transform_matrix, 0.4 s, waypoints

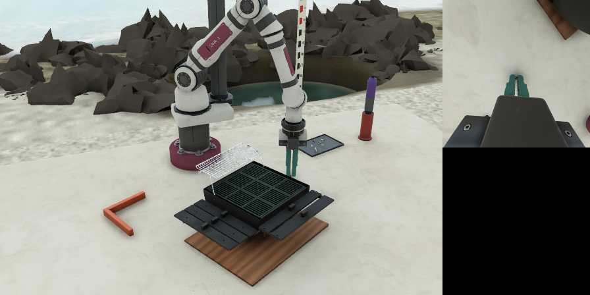R 222 246 23, 0 0 -100, -38 -93 0, 5. Camera 1349 -300 773, -85 24 -47, 29 96 -3
matrix: 0.925 -0.380 0.001 0.222 -0.380 -0.925 0.003 0.246 0.000 -0.003 -1.000 0.023; gripper: 0.005

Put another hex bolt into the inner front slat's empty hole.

matrix: 1.000 0.005 -0.003 0.264 0.005 -1.000 0.001 0.217 -0.003 -0.001 -1.000 0.101; gripper: 0.004
